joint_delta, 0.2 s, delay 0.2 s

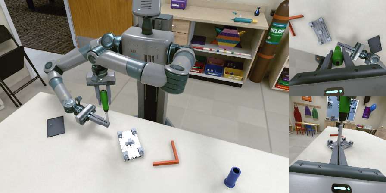R joints 47 59 -75 116 -29 28 -95, 485 -81 70, 8 98 -16, 100 -8 0, 3. L joints 104 8 -83 103 -75 95 -58, 485 -72 238, 0 0 -100, 43 -90 0, 36. Torso joints 599. Base. Camera 1135 379 889, -73 -27 -63, -35 94 1

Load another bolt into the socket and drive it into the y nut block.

R500499501499501501500513 L500501501500501500499490 B500500500
